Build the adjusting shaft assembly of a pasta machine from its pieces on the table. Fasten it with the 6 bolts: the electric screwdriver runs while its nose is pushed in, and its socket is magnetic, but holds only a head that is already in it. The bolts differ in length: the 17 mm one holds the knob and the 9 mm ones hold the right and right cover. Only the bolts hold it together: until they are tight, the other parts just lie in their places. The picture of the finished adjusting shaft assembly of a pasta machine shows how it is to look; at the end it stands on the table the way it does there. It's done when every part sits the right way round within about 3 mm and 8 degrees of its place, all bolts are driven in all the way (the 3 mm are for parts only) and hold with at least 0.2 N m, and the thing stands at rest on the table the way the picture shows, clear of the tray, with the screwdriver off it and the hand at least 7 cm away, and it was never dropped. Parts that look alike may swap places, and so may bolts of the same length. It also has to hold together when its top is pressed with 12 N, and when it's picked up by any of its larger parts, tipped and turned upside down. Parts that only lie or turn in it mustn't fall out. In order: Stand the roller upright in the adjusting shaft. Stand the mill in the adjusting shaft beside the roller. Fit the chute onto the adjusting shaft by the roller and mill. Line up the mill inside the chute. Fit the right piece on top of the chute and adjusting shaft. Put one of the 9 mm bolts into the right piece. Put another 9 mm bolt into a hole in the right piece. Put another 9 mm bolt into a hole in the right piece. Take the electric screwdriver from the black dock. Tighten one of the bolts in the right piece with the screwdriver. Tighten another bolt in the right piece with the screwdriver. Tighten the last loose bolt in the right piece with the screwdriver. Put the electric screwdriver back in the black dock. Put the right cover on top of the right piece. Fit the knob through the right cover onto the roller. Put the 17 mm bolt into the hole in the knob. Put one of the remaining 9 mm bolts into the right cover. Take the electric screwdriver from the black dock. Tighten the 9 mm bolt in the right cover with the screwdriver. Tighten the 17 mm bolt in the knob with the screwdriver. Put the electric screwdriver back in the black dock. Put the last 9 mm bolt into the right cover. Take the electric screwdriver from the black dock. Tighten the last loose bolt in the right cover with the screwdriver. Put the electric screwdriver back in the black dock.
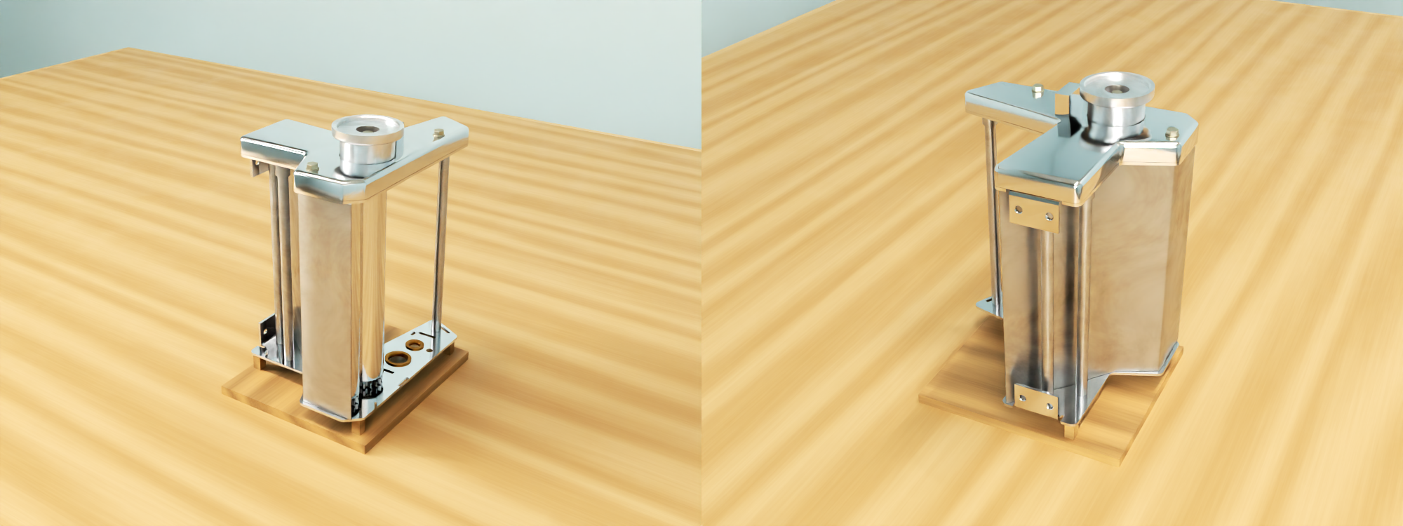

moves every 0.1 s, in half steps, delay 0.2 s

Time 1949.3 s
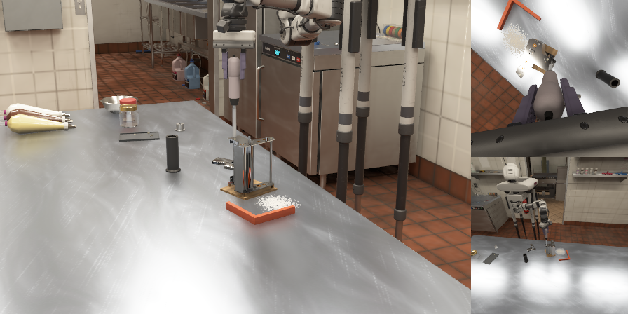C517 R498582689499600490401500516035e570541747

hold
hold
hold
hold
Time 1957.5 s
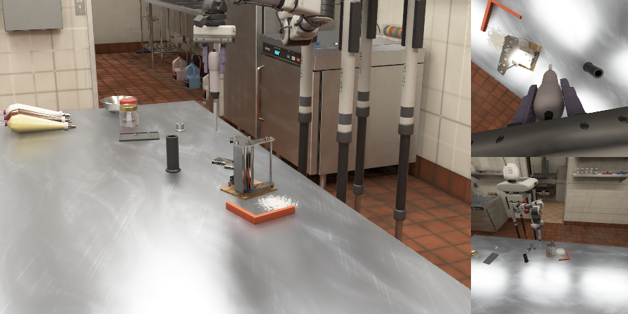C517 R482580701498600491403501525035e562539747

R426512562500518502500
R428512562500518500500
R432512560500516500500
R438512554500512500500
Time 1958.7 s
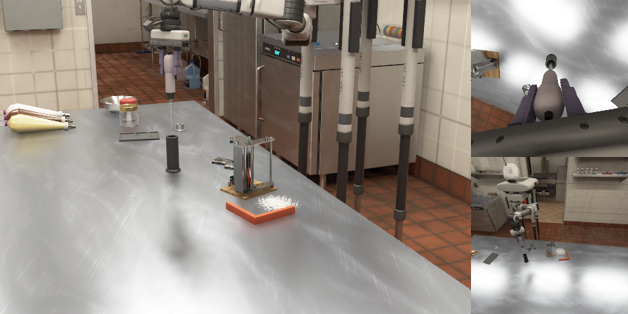C517 R449586728496600491413501549035e540540747

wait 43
R500502500
R500514500
R500530498
R500548498
R500560498502500500500
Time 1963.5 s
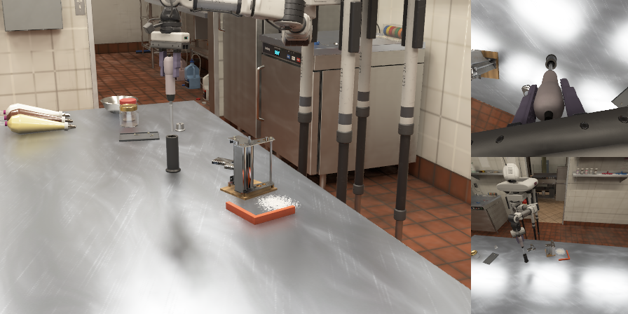C517 R449588728496600491413501549035e540541747

R498566500
R500566500
R500564500
R502560500
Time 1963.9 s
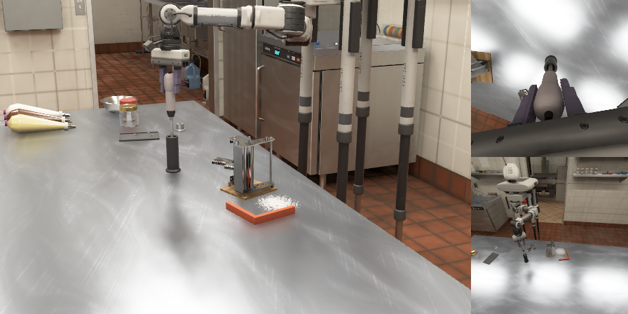C517 R449602728496600492413500549035e541547745

R502548500
R502534500
R500514500
R500502500
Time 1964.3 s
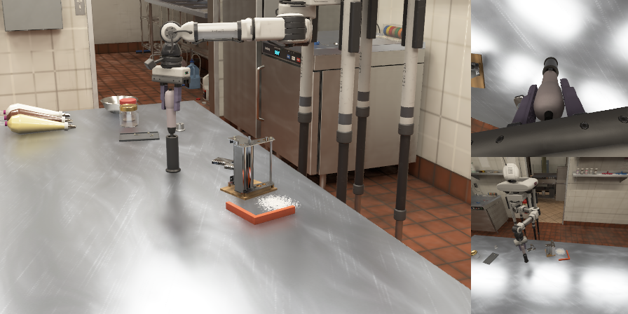C517 R449614728496600492413500549035e541554744

R500498500
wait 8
R500500500
R500504500
R500508502
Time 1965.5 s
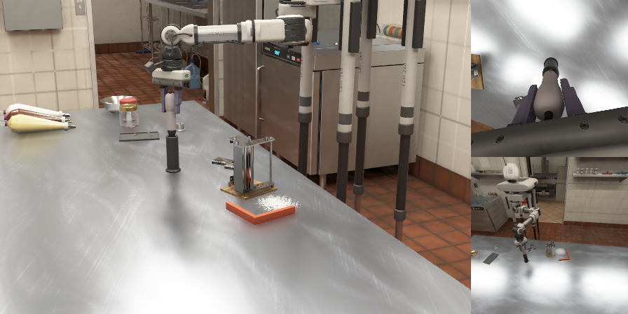C517 R449615728496600492413500549035e541555744

R500508502
R500508500
R500506500
R500506500
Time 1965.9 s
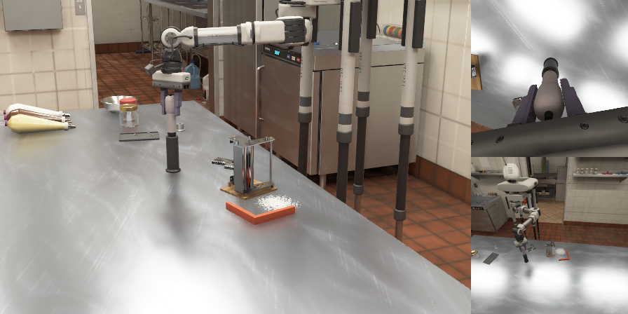C517 R449617728496600492413500549035e541556744

R502506500
R500498500
hold
hold
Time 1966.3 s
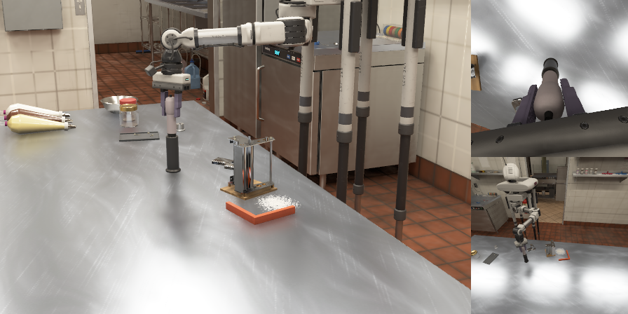C517 R449618728496600492413500549035e541556744

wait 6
R500500500500500500521
hold
hold
hold
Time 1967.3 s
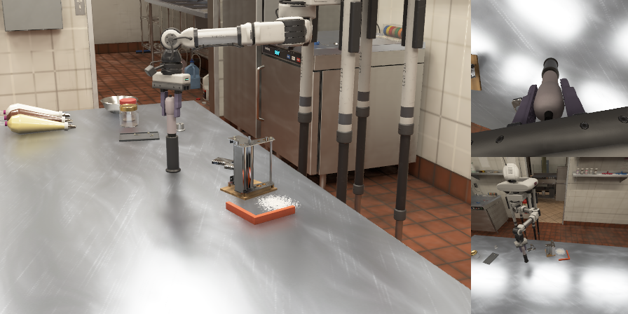C517 R449618728496600492413500549035e541556744

hold
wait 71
R500498500
R500484500
R500468500
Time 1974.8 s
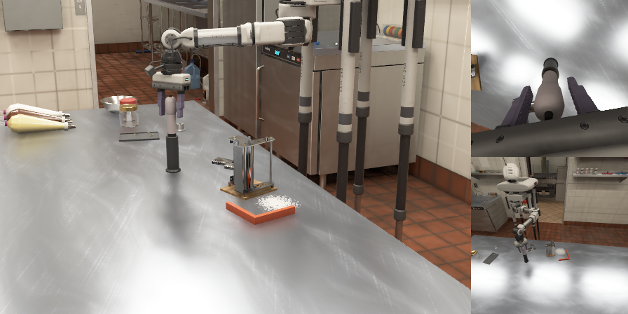C517 R449618728496600492413500549056e541556744

R500456500
R500448500500498500503
R502434502500494500500
R506424508500488500495
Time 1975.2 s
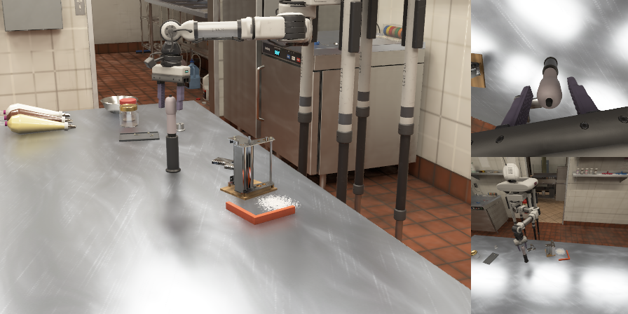C517 R449611728496600492413500549056e541553744

R525426519502474500500
R543438533504458502488
R564464548504448502500
R576492560504442500492
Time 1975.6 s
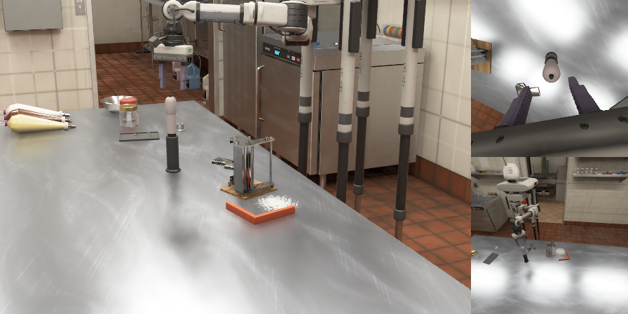C517 R452595731497600492406500535055e543545746

R576524558504436500500
R566550550504434500495
R549574538506434500500
R537588527506434500494
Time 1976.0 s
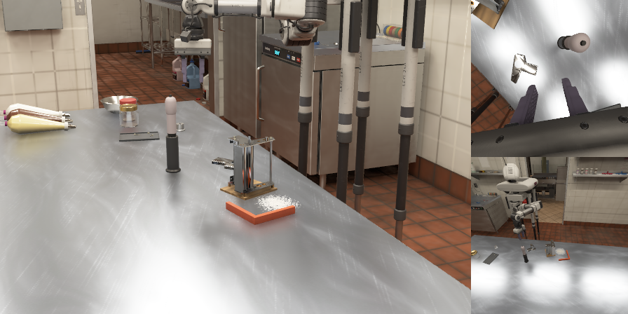C517 R468596742499600493400498491035e557540746

R529596519504432502500
R523600517504434502495
R519598517504438502500
R515596518504442500497
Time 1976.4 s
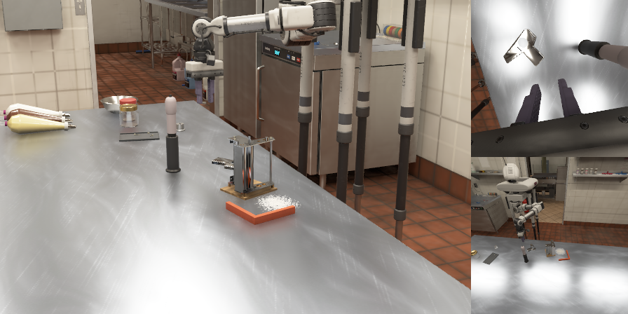C517 R475615748500600496417498444024e564545745

R517592515504450500500
R516584513502460502500
R512564510500474502500
R506542508500484500500
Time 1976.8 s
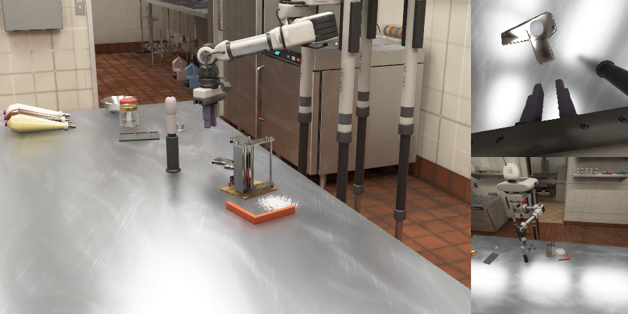C517 R479635752501600499445500416021e565553744

R502520504
hold
hold
hold
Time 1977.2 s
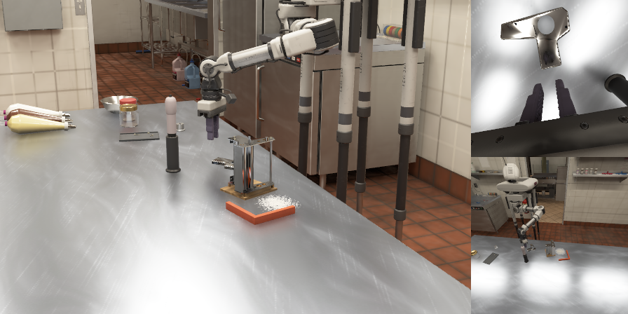C517 R480643753501600499454500411021e566558743

hold
R500500500
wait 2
B495504500
B485512500
B473522500
B466528501
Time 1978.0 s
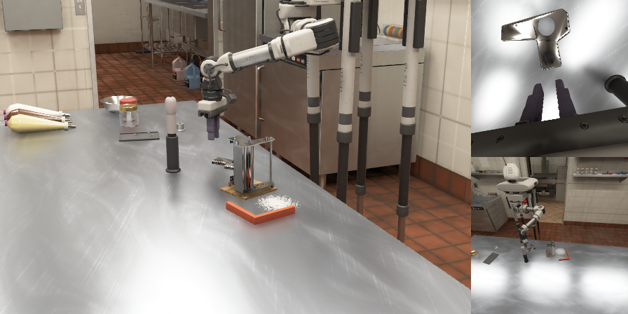C517 R481643752501600499454500411021e567558743

B466528501
B472523500
B484513500
hold
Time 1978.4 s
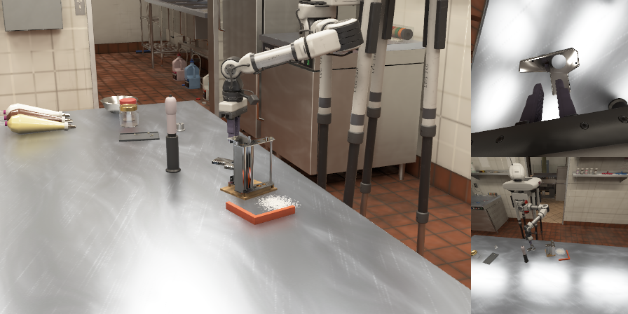C517 R499643746501600499454500411021e583558738

R496502502500500500500
hold
hold
hold
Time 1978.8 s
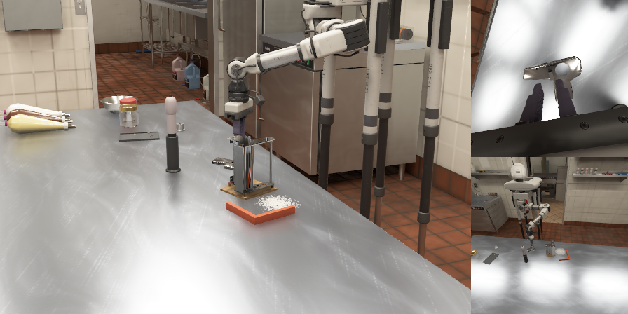C517 R501643746501600499454500411021e588558736

hold
hold
hold
hold
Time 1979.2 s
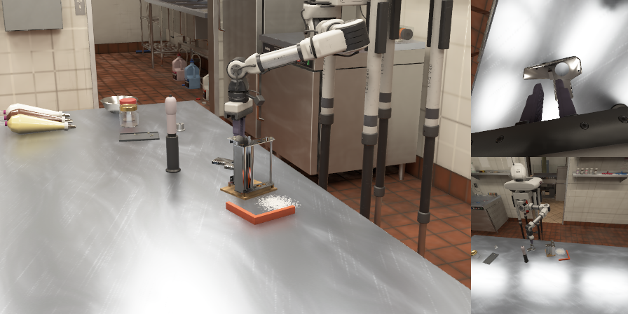C517 R502643746501600500454500411021e588558736

hold
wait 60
R500510500
R498526500
R496538500
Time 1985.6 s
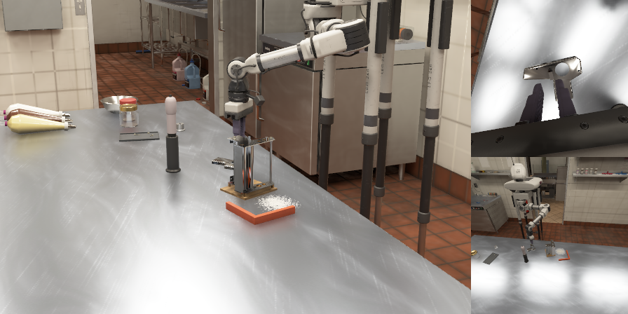C517 R502643746501600499454500411021e588558736

R496546500
R496546500500498502500
R496540502
R498532500
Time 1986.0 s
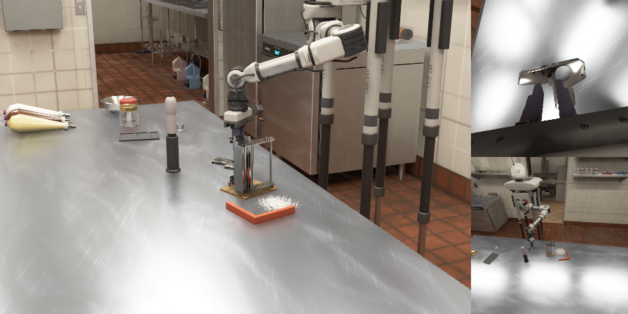C517 R501652746501600500455500411021e586563736

R500528502
R502520502
R500510500
hold
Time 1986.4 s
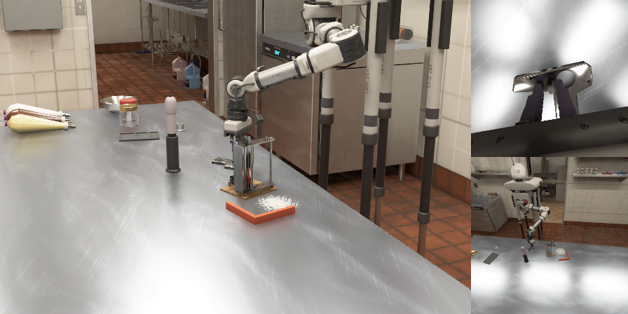C517 R501659746500600500455500411021e585567736

R500500500
R500498500500500500479
hold
R500500500
hold
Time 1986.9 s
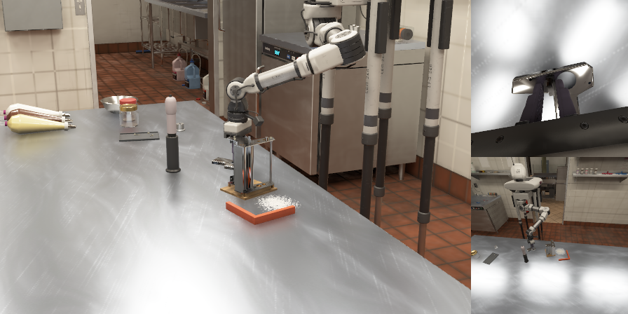C517 R501659746500600500455500411021e584568736

hold
hold
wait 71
R500486500
R500466498
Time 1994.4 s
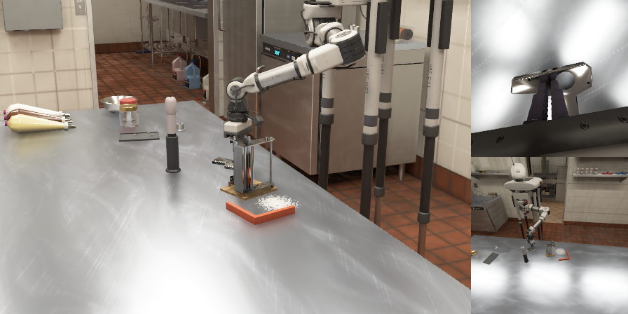C517 R501659746500600500455500411007e584568736

R502440490500502500500
R505422482500504500500
R507408476500506500500
R507402472500508500500
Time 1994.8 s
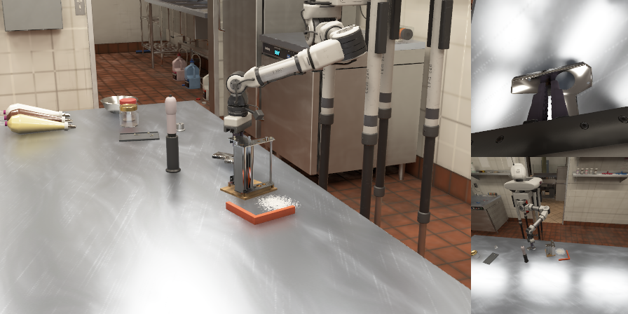C517 R501652745500600500455500411007e586563736

R505400470500510500500e520454509
R507400472500510500500
R507400470500512498500
R509402462500512498500
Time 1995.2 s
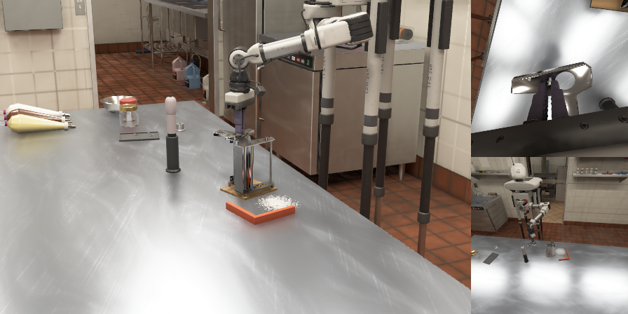C517 R502631739499600499450499414007e591552737

R510414448500512500500
R516426431500512500500
R519448415500512500500
R519472405500514500500
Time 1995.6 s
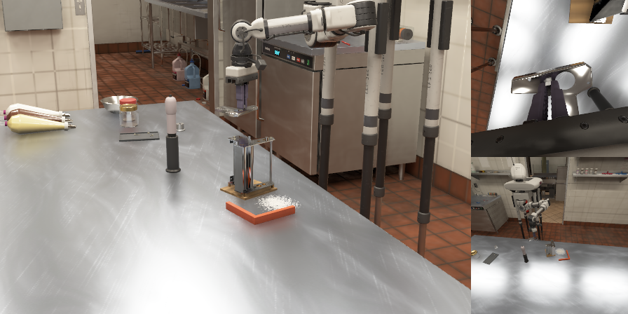C517 R504611731500600499442499419007e594543740

R521490399500514500500
R523498399500512500500
R523502399500512500500
R523502397498512500500
